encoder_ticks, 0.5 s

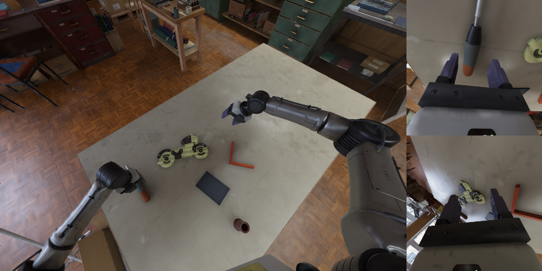R joints 66 55 -81 96 87 -50 -112, 575 -256 167, 28 45 -85, -44 -72 -53, 60. L joints 22 45 -41 116 49 -99 72, 405 259 74, -1 -1 -100, 42 -91 0, 60. Torso joints 369. Base. Head -16 62. Camera 222 -17 739, 45 -13 -88, -27 -96 0
2800,2668,1128,3135,3032,1474,771,60,2304,2557,1581,3363,2610,925,2871,60,369,0,0,2048,1869,2754

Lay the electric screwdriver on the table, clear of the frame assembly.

done
